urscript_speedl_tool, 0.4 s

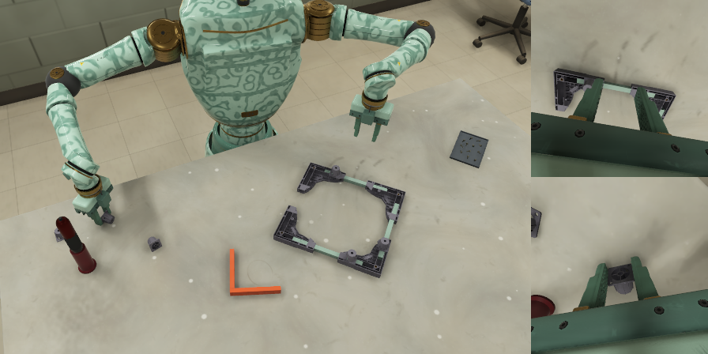R -475 1067 785, 0 100 0, 36 0 93, 32. L 301 932 988, 0 100 0, 91 0 -41, 44. Base. Camera 1086, 0 75 66, 100 0 0

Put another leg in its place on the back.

speedl(in_tool([0.000, 0.000, -0.033, 0.00, 0.00, 0.00]), a=5) # right
rq_move(255) # right
speedl(in_tool([-0.034, -0.024, -0.019, 0.10, -0.02, -0.12]), a=5) # left
rq_move(144) # left
set_base([0.000, 0.000, 0.000])
